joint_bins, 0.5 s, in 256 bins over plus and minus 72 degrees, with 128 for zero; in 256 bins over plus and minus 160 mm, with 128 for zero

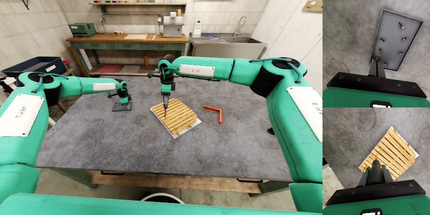R joints 101 14 -100 82 -79 84 -19, 626 1 197, 1 0 -100, 100 -7 1, 34. L joints 96 30 -126 64 -67 61 128, 735 294 15, 1 -5 -100, 98 21 0, 2. Torso joints 566. Base. Camera 138 5 602, 72 4 -69, 5 -100 0

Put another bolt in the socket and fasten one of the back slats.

127 128 128 127 128 128 128 57 128 128 128 128 128 128 128 1 128 128 128 128
